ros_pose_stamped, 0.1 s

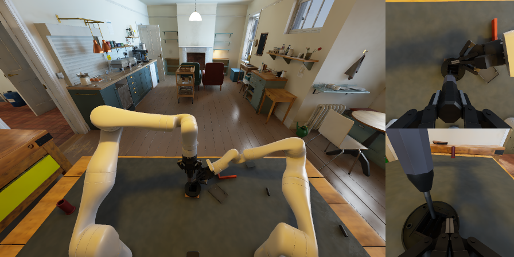R 437 -15 55, -23 82 -52, 96 26 0, 0. L 390 18 228, 0 0 -100, -1 -100 0, 32. Camera -72 0 843, 82 0 -58, 0 -100 0
right_pose: {position: {x: 0.4369, y: -0.0150, z: 0.0554}, orientation: {x: -0.529, y: -0.693, z: -0.297, w: 0.389}}
right_gripper: {position: 0.0000}
left_pose: {position: {x: 0.3899, y: 0.0184, z: 0.2278}, orientation: {x: 1.000, y: -0.006, z: 0.001, w: 0.002}}
left_gripper: {position: 0.0316}

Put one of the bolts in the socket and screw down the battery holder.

right_pose: {position: {x: 0.4377, y: -0.0158, z: 0.0498}, orientation: {x: -0.532, y: -0.694, z: -0.294, w: 0.386}}
left_pose: {position: {x: 0.3899, y: 0.0184, z: 0.2233}, orientation: {x: 1.000, y: -0.007, z: 0.000, w: 0.002}}
left_gripper: {position: 0.0000}
